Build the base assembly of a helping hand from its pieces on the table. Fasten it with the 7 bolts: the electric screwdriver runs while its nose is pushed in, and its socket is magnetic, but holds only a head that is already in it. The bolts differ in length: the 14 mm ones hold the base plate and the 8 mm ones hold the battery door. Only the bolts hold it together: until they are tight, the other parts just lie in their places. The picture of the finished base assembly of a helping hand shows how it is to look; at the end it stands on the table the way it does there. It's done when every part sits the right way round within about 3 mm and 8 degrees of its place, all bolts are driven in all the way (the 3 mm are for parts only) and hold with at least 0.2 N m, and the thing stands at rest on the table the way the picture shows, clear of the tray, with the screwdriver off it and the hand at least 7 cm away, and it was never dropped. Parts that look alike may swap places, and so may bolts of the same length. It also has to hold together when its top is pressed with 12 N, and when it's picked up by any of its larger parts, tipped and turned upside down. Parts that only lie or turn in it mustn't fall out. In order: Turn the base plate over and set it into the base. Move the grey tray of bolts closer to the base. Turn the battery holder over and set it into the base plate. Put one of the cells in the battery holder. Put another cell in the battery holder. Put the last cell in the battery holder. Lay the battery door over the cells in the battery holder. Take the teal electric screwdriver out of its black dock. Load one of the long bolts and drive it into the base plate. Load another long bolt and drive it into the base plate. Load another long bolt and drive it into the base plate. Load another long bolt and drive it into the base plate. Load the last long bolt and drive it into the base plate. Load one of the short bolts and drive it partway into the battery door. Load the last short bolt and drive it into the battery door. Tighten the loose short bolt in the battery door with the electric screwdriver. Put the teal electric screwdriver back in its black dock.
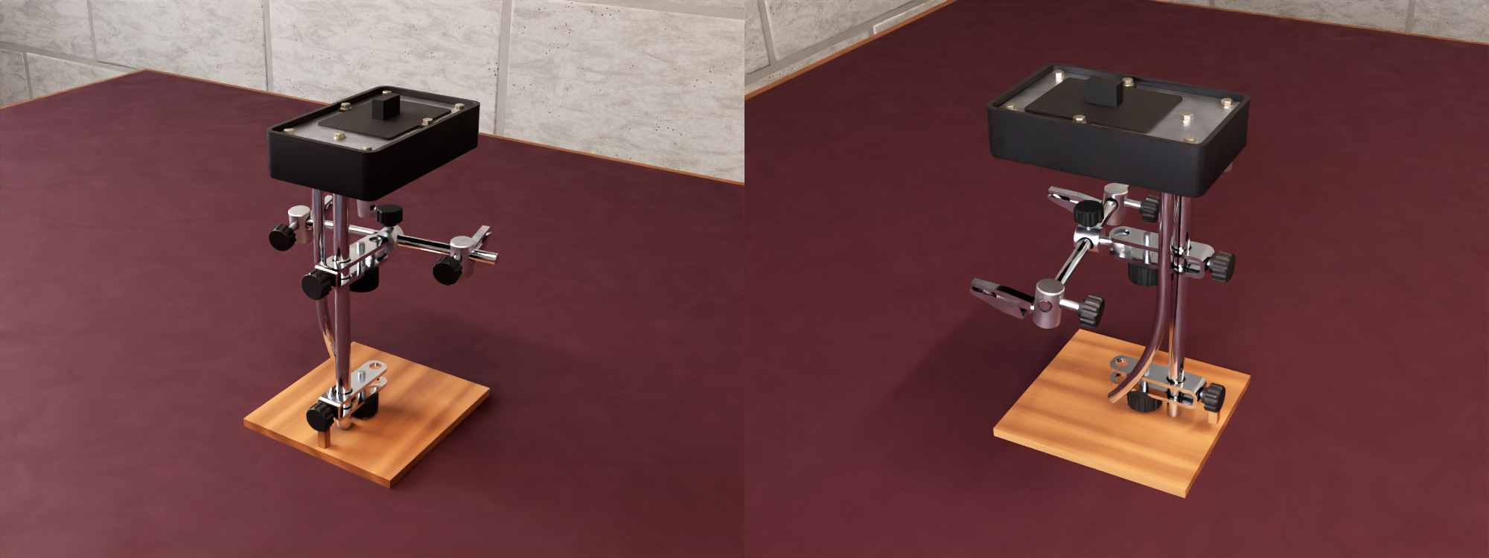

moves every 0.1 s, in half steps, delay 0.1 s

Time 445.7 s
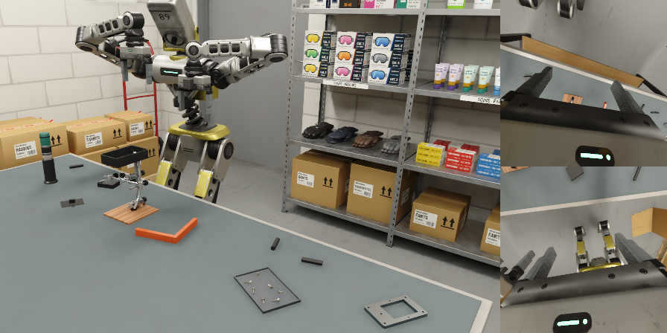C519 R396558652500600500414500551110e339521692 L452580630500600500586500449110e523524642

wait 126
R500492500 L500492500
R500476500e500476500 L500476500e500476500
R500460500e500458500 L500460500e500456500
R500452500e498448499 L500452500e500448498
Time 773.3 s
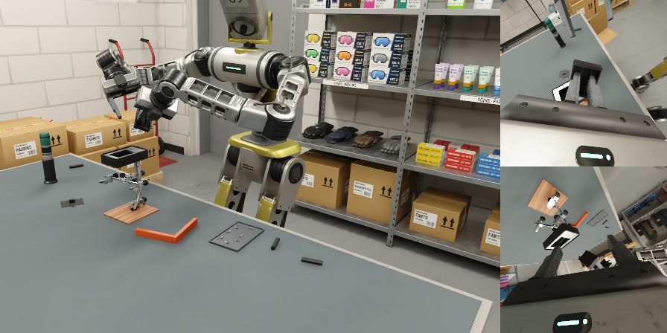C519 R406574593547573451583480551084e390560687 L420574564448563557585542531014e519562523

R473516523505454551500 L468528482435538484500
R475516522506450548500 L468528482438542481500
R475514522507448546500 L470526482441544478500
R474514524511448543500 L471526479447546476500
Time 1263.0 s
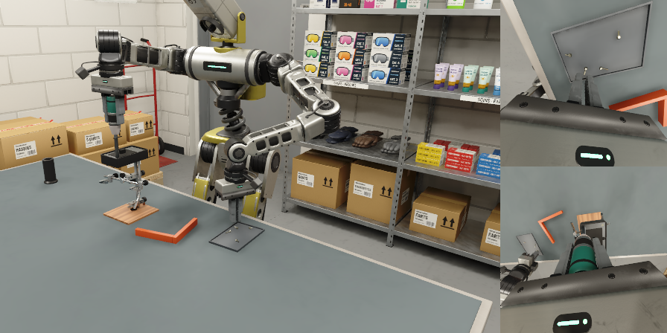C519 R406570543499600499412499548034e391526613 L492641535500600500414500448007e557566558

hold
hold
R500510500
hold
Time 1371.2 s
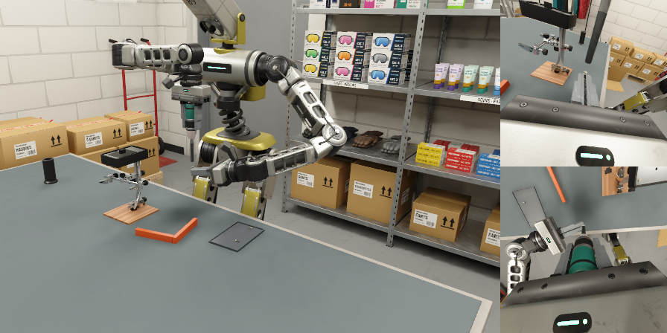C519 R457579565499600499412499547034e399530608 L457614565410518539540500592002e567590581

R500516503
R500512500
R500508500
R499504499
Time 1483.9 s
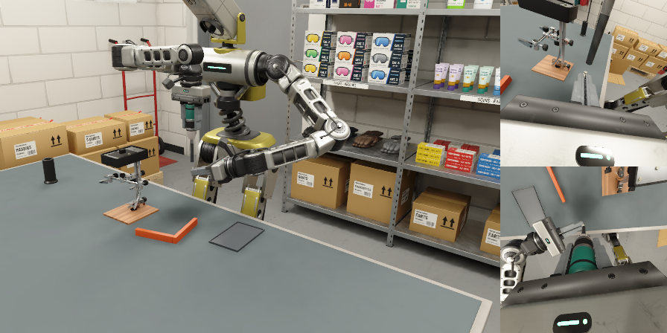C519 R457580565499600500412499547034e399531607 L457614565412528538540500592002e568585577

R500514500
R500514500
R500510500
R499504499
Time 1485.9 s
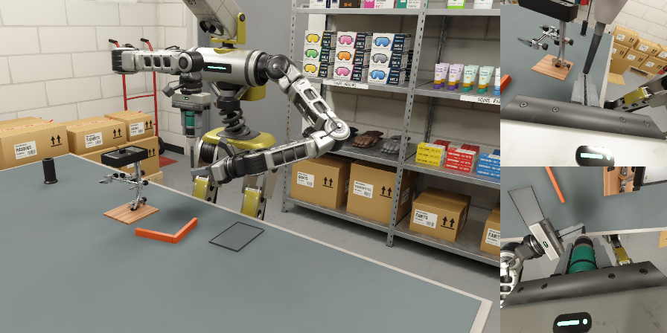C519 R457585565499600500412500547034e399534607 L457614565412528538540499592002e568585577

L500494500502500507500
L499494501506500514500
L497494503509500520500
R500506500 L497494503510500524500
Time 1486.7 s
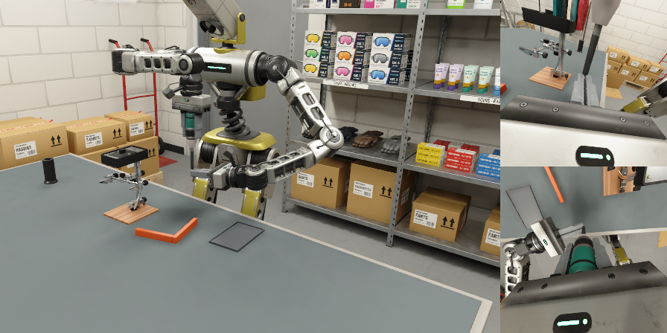C519 R457586565499600500412499547034e399534607 L456614565408505540540500592002e564593583

R500502500 L499496501502500504500
R500498500
R501494499
R501492499
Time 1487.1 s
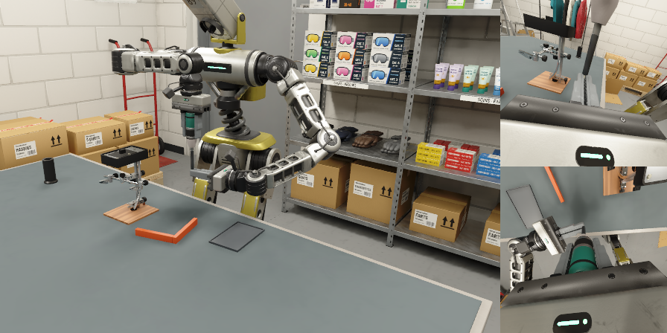C519 R457585565499600500412499547034e399534607 L456614566408500540540500592002e563595585

R501492499
hold
hold
hold
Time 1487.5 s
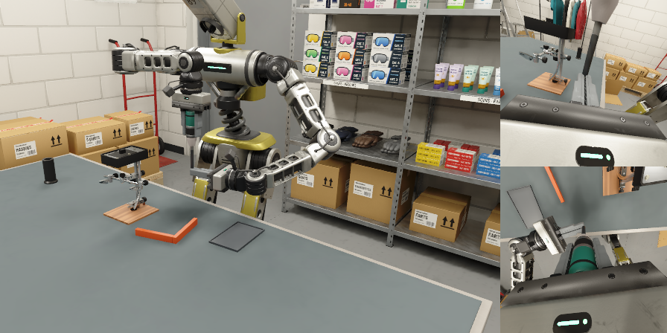C519 R457584565499600500412499547034e399533607 L456613566408499540540500592001e563595585

hold
hold
hold
hold
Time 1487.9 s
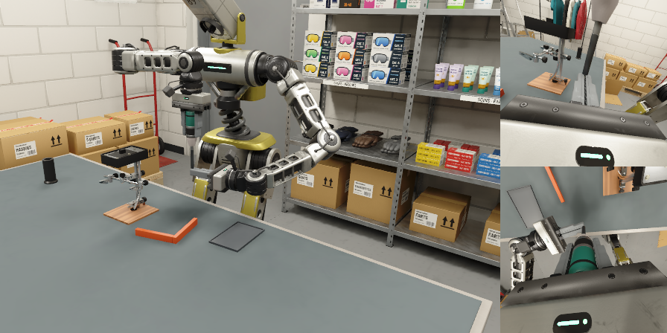C519 R457584565499600500412499547034e399534607 L456614566408499540540500592001e563595585

hold
hold
hold
hold
hold
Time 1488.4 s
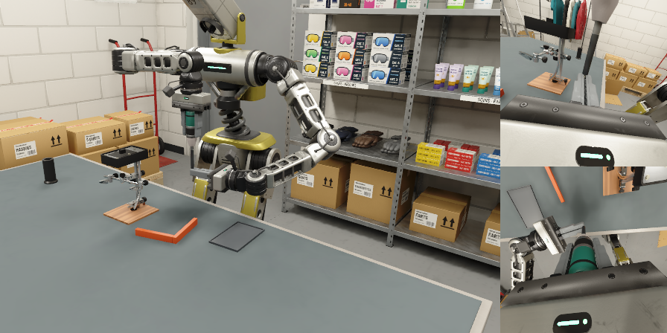C519 R457584565499600500412499547034e399534607 L456614566408499540540500592002e563595585

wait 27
L500502500499500499514
L500502500499500499508
hold
hold
hold
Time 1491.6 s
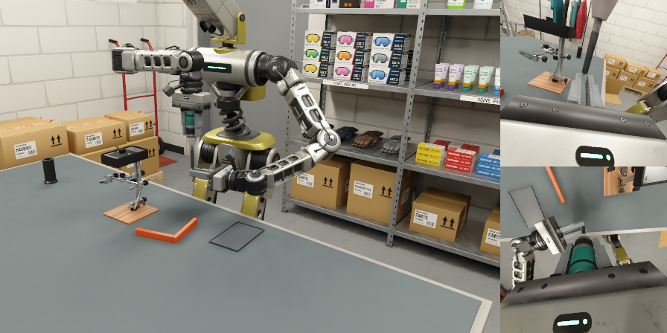C519 R457584565499600499412500547034e399533607 L456614566408500540540500592010e563595585

L504500498
L510500496
R499492501 L521500490499500499500
R497484500 L531498485493500496500
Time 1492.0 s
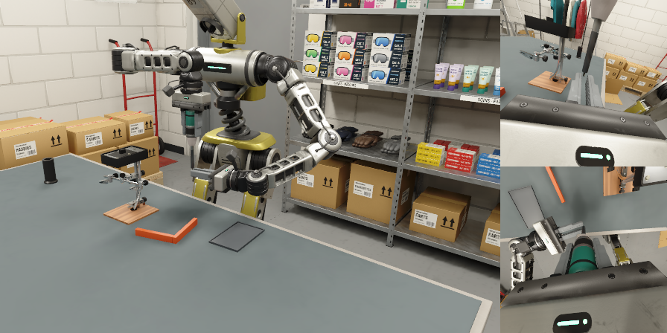C519 R457584565499600500412499547034e399533607 L458614565408500540540500592010e563595585

R487472499 L541492481480502492500
R474462498 L546486478464504488500
R455454495 L546480472450508483500
R438450493 L546476469440512479500
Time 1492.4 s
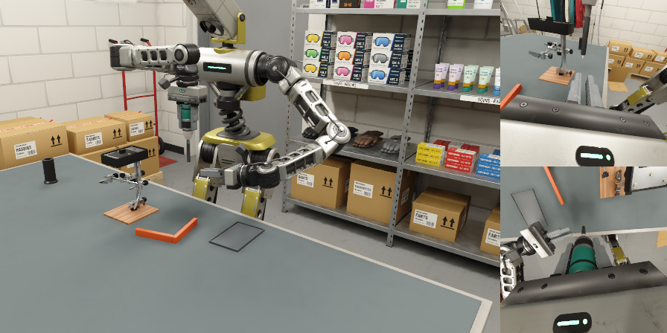C519 R453578565499600500412500547034e397531608 L467612561410514540542515590010e570588583

R425452492 L547474468436516474500
R419456492 L549472466436520474500
R416462492 L550472468437524473500
R414466492 L552472466440528473500
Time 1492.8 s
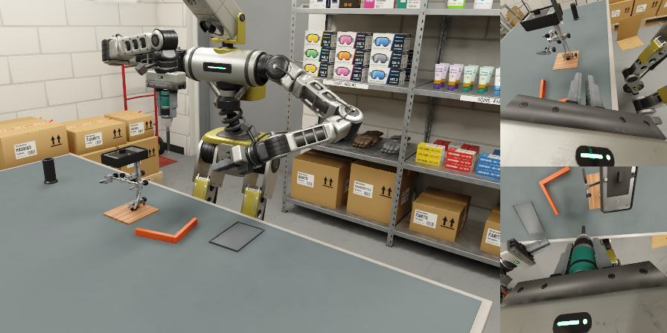C519 R437568563499600500412500547034e389527614 L477606553420548536558544569010e577574577

R411470492 L552470466441532471500
R411476492e467484532 L552470466444536471500
R409484491e471476533 L554468466448540467500
R409488491 L556468465453544466500
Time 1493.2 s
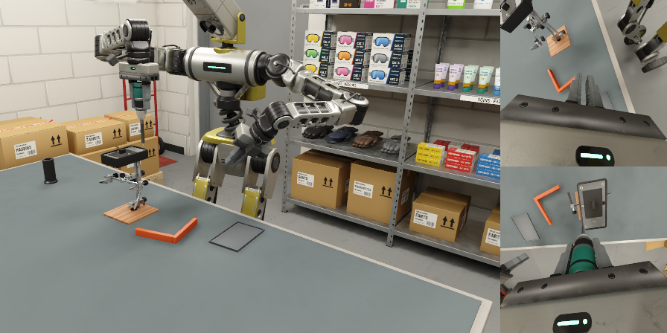C519 R418563561499600500412500547034e382525620 L488600546442577526581551531010e580563573

R419498492 L554468464455546466500
R433506494 L553468465460548464500
R455514495 L554466466465550461500
R476516496 L553466468469550460500
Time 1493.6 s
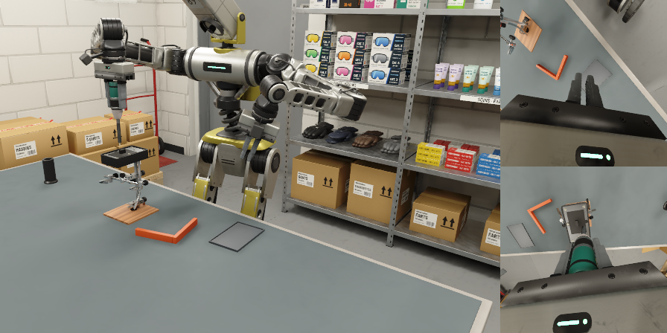C519 R402563560499600500412500547034e377524625 L500593539471595513594530487010e576559568

R490516499 L548476471475544465500
R499510501 L536488477481536471500e490478485
R501504501 L524504484490524479500
L514516491494512489500
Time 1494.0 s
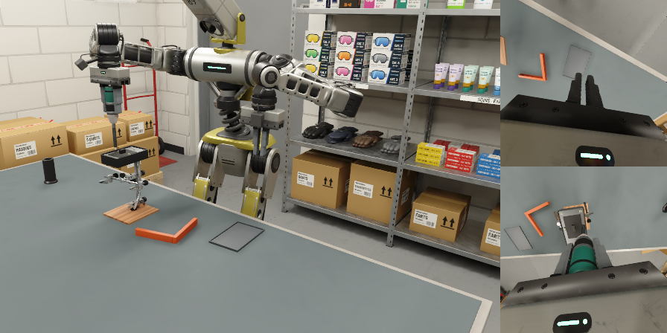C519 R400567559499600500412499547034e376526626 L509588533497600501590503456010e572556564

L504520499499506496500
L501516501
hold
hold
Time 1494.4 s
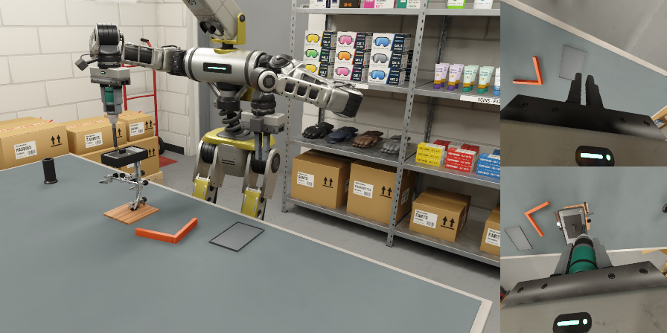C519 R400566559499600500412499547034e376526626 L510592532501600500588499452010e572556563

hold
hold
hold
hold
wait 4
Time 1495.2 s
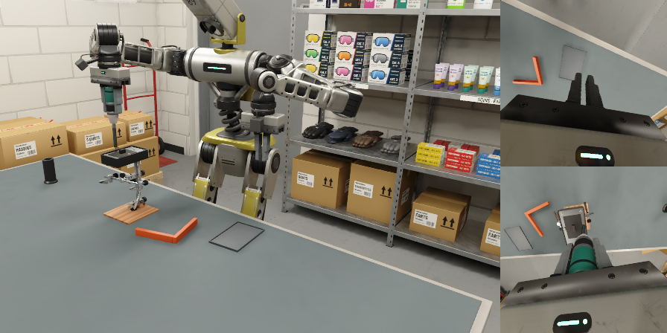C519 R400566559499600500412499547034e376526626 L510592532501600500588499452010e572556564

hold
hold
hold
hold
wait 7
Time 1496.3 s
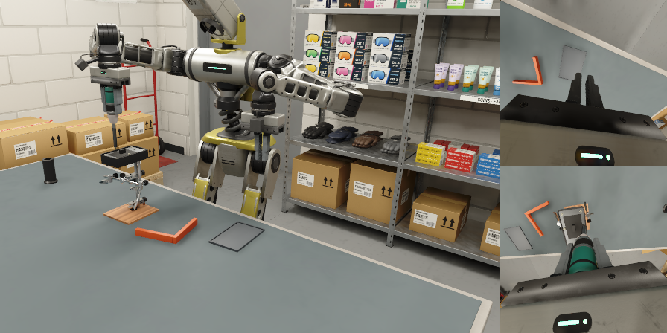C519 R400566559499600500412499547034e376526626 L510592532501600500588499452010e572556563

hold
hold
hold
hold
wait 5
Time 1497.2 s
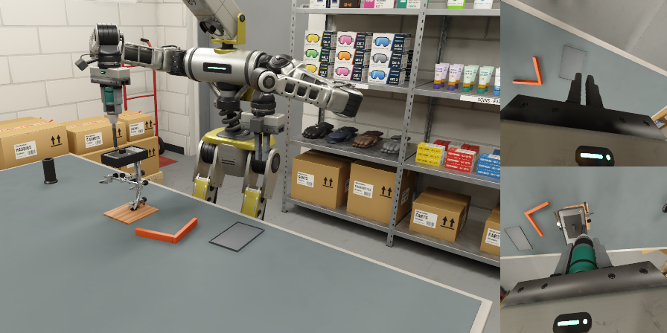C519 R400566559499600500412499547034e376526626 L510592532501600500588499452010e572556563

hold
hold
hold
hold
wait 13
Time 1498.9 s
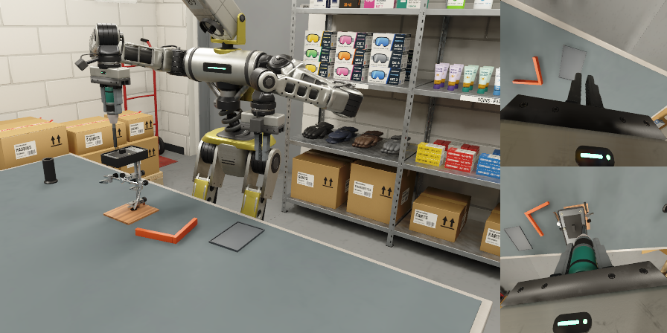C519 R400566559499600500412499547034e376526626 L510592532501600500588499452010e572556563

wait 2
R500500500
R500502500
R500504500
R500506500
R500508500
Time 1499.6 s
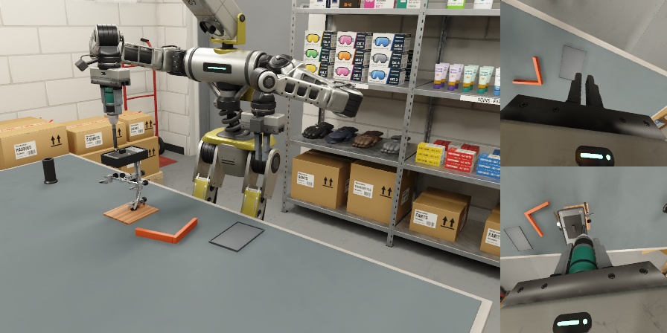C519 R400567559499600500412499547034e376526626 L510592532501600500588499452010e572556563

R500508500
R500506500
R500506500
hold
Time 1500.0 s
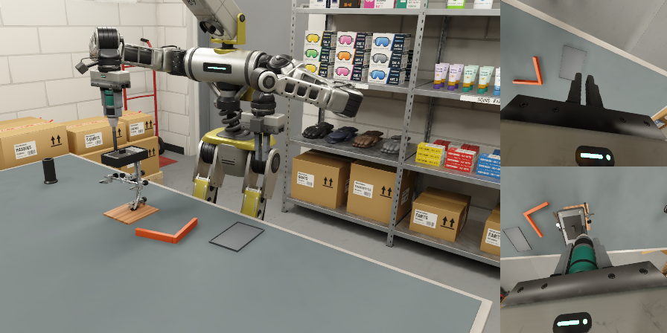C519 R400569559499600500412499547034e375527626 L510592532501600500588499452010e572556563

R500498500
hold
hold
hold
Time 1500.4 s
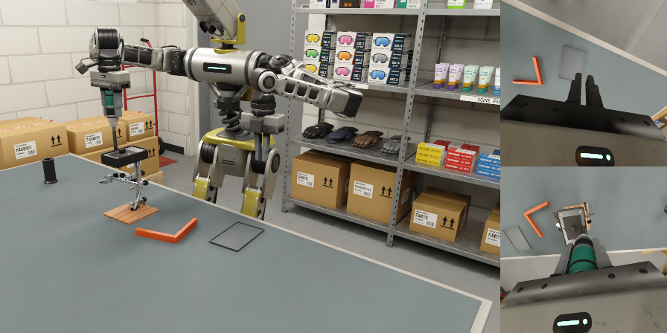C519 R400569559499600500412500547034e375527626 L510592532501600500588499452010e572556564

hold
hold
hold
hold
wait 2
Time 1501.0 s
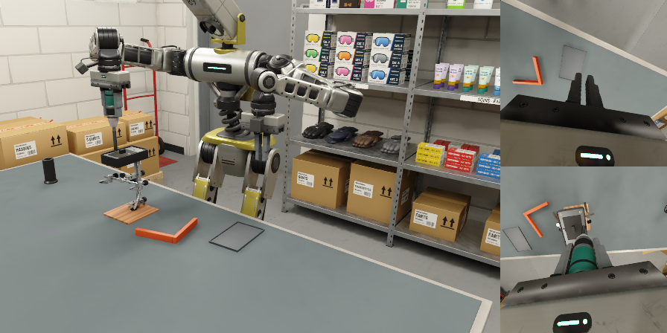C519 R400569559499600500412499547034e375527626 L510592532501600500588499452010e572556563

hold
hold
R501500501
hold
R501502501
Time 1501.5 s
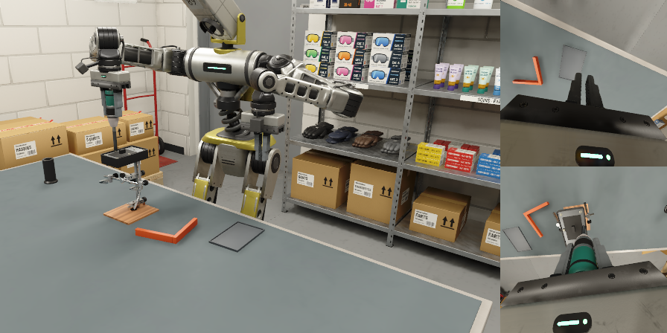C519 R400569559499600499412499547034e375527626 L510592532501600500588499452010e572556563

R500502503
hold
R499500501
R497500500
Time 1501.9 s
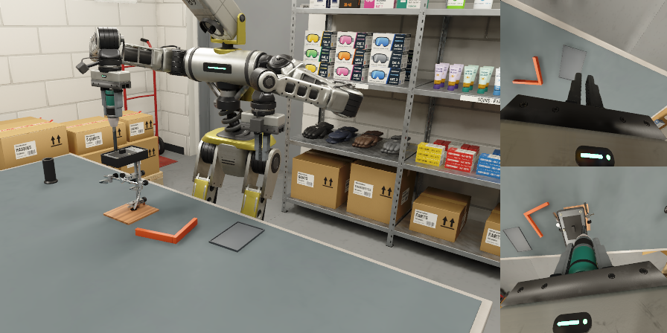C519 R400569560499600499412500547034e375527626 L510592532501600500588499452010e572556563

hold
R499500499
R501500499
hold
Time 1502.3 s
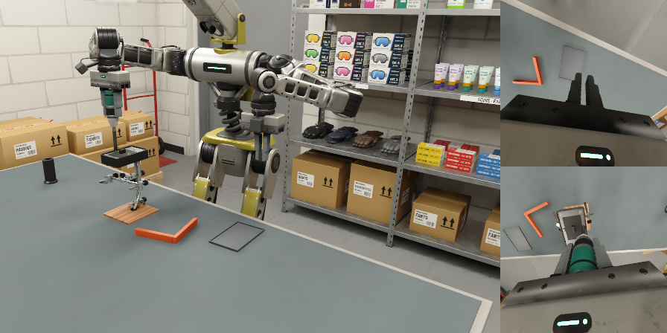C519 R400569559500600500412500547034e375527626 L510592532501600500588499452010e572556564

R503500500
hold
R501500501
hold
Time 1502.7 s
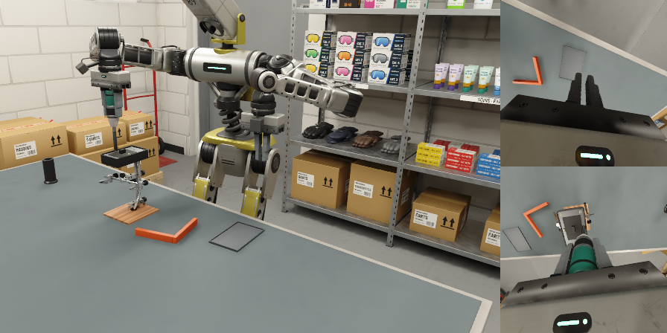C519 R400569559499600500412499547034e375527626 L510592532501600500588499452010e572556563

R499498501
hold
hold
hold
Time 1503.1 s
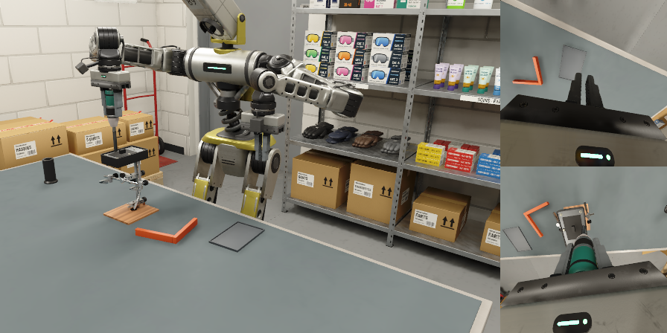C519 R400569559499600499412500547034e375527626 L510592532501600500588499452010e572556563

hold
Re500522494
hold
R500500500
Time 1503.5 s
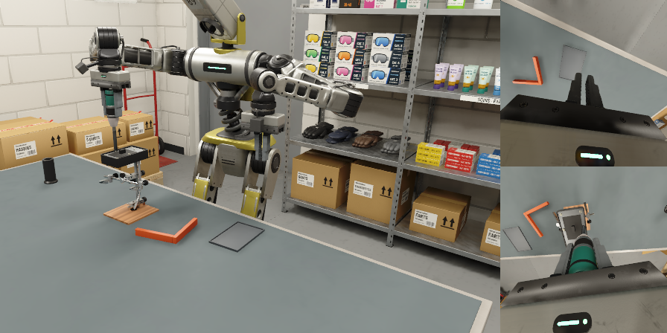C519 R400569559499600499412500547034e375529626 L510592532501600500588499452010e572556563

hold
hold
hold
hold
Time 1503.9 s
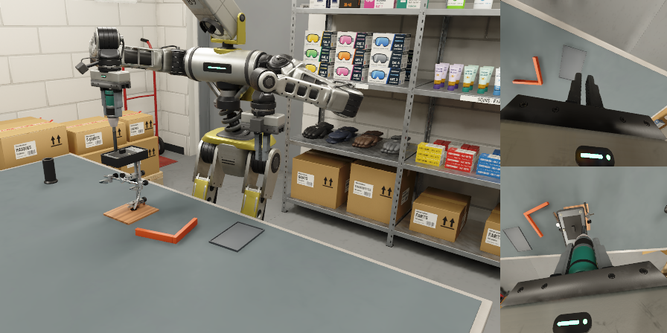C519 R400569559499600499412500547034e375530625 L510592532501600500588499452010e572555564

hold
hold
hold
hold
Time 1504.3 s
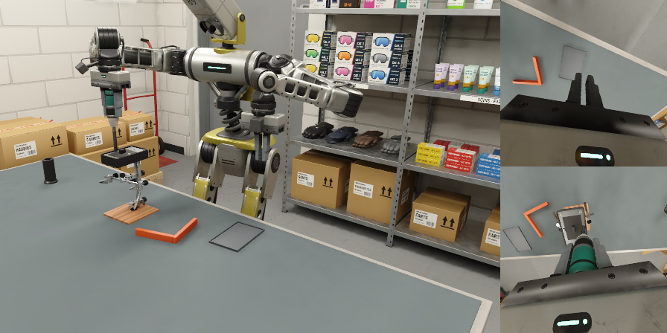C519 R400569559499600499412500547034e375530625 L510592532501600500588499452010e572555564

hold
hold
hold
hold
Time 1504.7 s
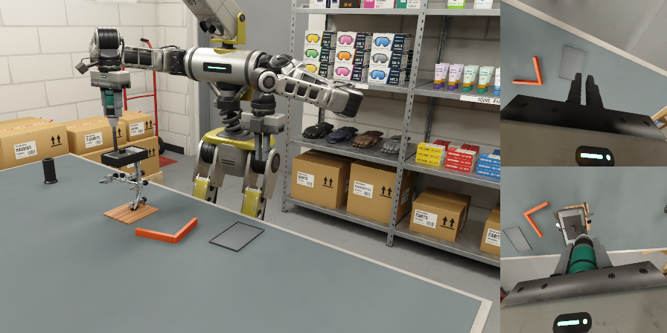C519 R400569559499600499412500547034e375530625 L510592532501600500588499452010e572555564

hold
hold
hold
R500502500
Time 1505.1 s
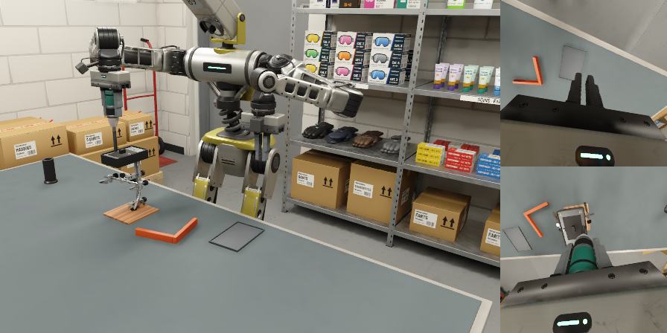C519 R400569559499600499412500547034e375530625 L510592532501600500588499452010e572555564

R500504500
R500506500
R500510500
hold
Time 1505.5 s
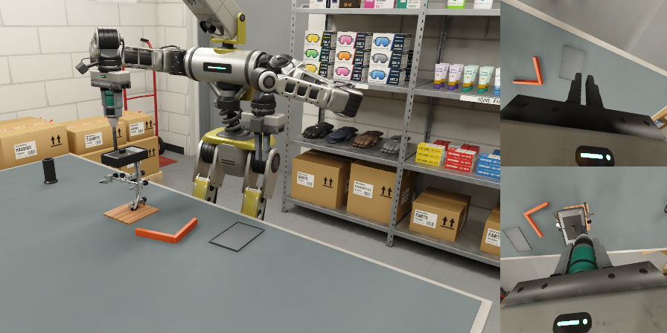C519 R400569559499600499412499547034e375530625 L510592532501600500588499452010e572555564

hold
hold
hold
hold
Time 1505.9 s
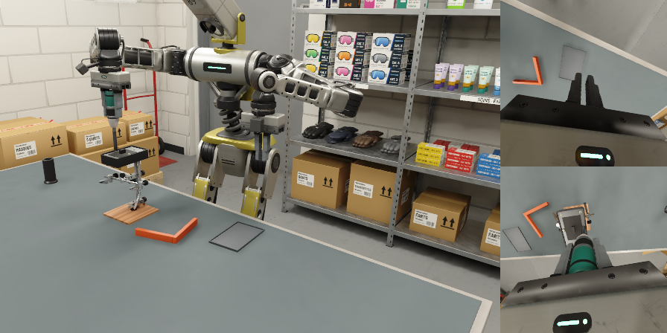C519 R400569559499600499412499547034e375530625 L510592532501600500588499452010e572555564

hold
hold
hold
hold
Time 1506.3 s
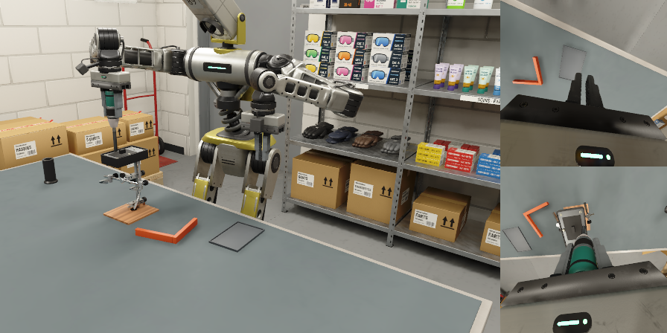C519 R400569559499600499412499547034e375530625 L510592532501600500588499452010e572555564

hold
hold
hold
hold
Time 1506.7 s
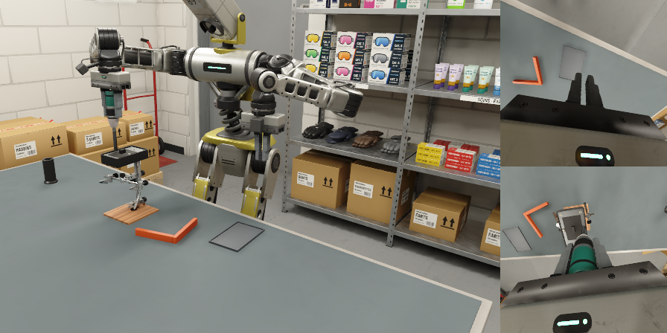C519 R400569559499600499412499547034e375530625 L510592532501600500588499452010e572555564

hold
hold
hold
hold
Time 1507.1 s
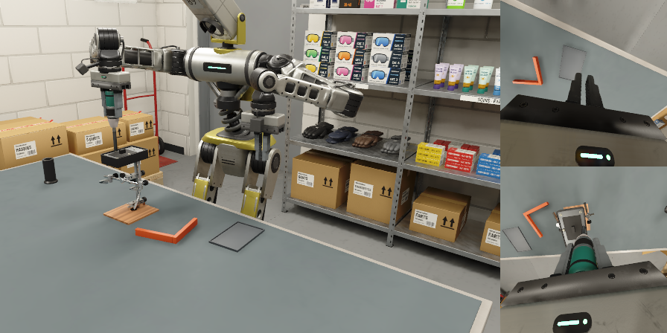C519 R400569559499600499412499547034e375530625 L510592532501600500588499452010e572555564

hold
hold
hold
hold
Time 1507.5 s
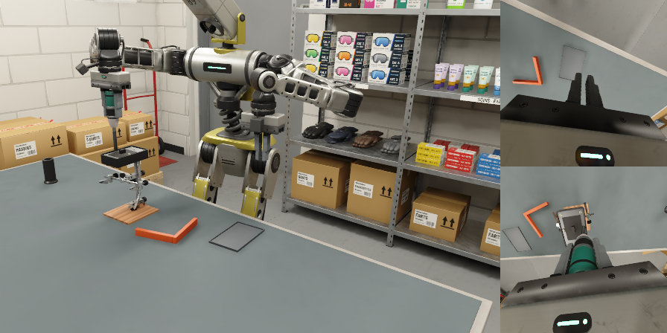C519 R400569559499600499412499547034e375530625 L510592532501600500588499452010e572555564

hold
hold
hold
hold
hold
